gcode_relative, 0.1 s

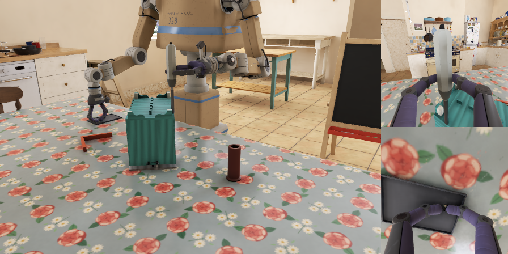R 419 -291 1, 0 0 -100, 99 12 0, 7, tips 0 -12 129, 0 11 130. L 517 317 322, 98 -20 -3, -20 -98 0, 23, tips 0 21 145, 0 -19 146. Base. Camera 1268 1015 494, -72 -61 -33, -64 77 -1

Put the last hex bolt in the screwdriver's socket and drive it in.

T1 G91 G1 X0.0 Y0.0 Z0.0 A0.0 B0.0 C0.0 S8.1
T2 G91 G1 X0.0 Y0.0 Z0.0 A0.0 B0.0 C0.0 S8.4
